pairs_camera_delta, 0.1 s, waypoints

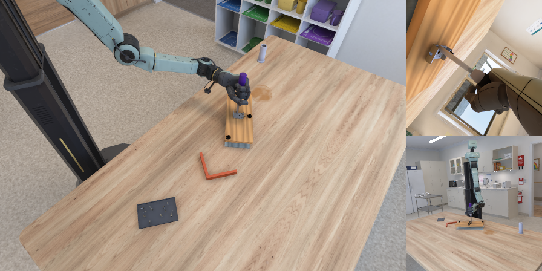R 173 -141 1076, 23 78 -58, 97 -15 18, 0, tips 44 75 124, 27 49 78, 7 48 78, -13 45 71. Base. Camera 945, 0 -63 -78

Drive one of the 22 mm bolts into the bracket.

position x=+0 y=+2 z=+1 rotation rx=-0.8 ry=+0.3 rz=+0.0 thumb thumb_x=+0 thumb_y=+2 thumb_z=-1 index index_x=+2 index_y=+7 index_z=-8 middle middle_x=+0 middle_y=+7 middle_z=-6 ring ring_x=+0 ring_y=+7 ring_z=-6 | base forward=+0 left=+0 turn_left=+0.0
